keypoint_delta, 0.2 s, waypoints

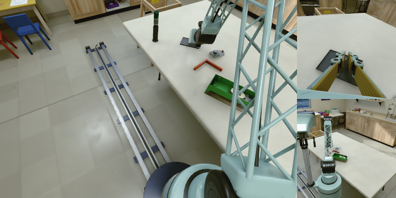R 343 627 967, 10 57 81, 99 0 -13, 12. Base. Head 2 57. Camera 664, 0 84 55, 100 0 0

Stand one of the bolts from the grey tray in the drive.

R500506501500500500500500500 B500500500
